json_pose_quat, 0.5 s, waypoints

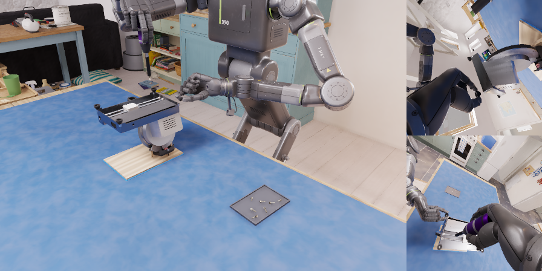R 465 -19 393, -5 1 -100, 33 94 0, 28, tips 17 27 125, 23 70 125, 6 69 125, -10 43 56, -22 42 51. L 407 80 210, 100 10 -1, -10 99 -12, 7, tips 15 -30 124, 15 -60 126, 7 -45 64, -10 -42 57, -22 -42 52. Base. Camera 1058 834 621, -62 -62 -49, -71 70 0
{"right": {"position": [0.465, -0.019, 0.393], "rotation": [0.027, -0.170, -0.985, -0.003], "gripper": 0.028, "thumb": [0.017, 0.027, 0.125], "index": [0.023, 0.070, 0.125], "middle": [0.006, 0.069, 0.125], "ring": [-0.010, 0.043, 0.056], "little": [-0.022, 0.042, 0.051]}, "left": {"position": [0.407, 0.080, 0.210], "rotation": [0.704, -0.076, 0.706, -0.007], "gripper": 0.007, "thumb": [0.015, -0.030, 0.124], "index": [0.015, -0.060, 0.126], "middle": [0.007, -0.045, 0.064], "ring": [-0.010, -0.042, 0.057], "little": [-0.022, -0.042, 0.052]}, "base": [0.000, 0.000, 0.000]}

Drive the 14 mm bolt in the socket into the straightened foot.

{"right": {"position": [0.466, -0.020, 0.393], "rotation": [0.028, -0.170, -0.985, 0.000], "gripper": 0.013, "thumb": [0.019, 0.059, 0.113], "index": [0.021, 0.054, 0.120], "middle": [0.006, 0.054, 0.119], "little": [-0.021, 0.041, 0.051]}, "left": {"position": [0.413, 0.080, 0.218], "rotation": [0.583, -0.063, 0.810, 0.019], "gripper": 0.000, "thumb": [0.016, -0.039, 0.122], "index": [0.017, -0.051, 0.124], "ring": [-0.010, -0.043, 0.056], "little": [-0.021, -0.042, 0.052]}}
